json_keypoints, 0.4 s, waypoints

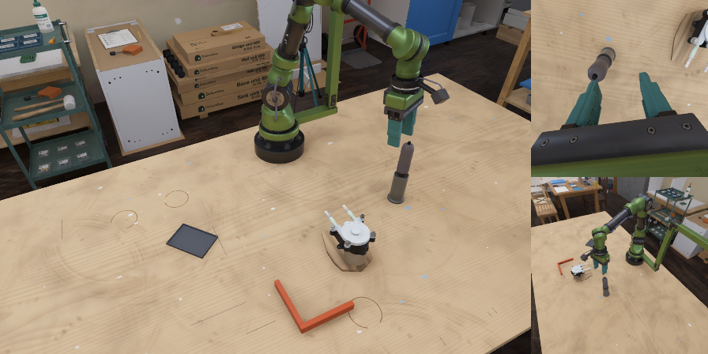R 381 146 235, 9 4 -100, 36 -93 0, 54. Camera 960 -464 783, -70 30 -65, 42 90 -4
{"arm": {"points": [370.3, 141.9, 354.5, 367.4, 180.9, 235.1, 394.3, 111.6, 234.9]}}

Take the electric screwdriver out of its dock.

{"arm": {"points": [372.2, 187.4, 350.3, 360.3, 222.5, 230.2, 386.1, 152.8, 230.4]}}
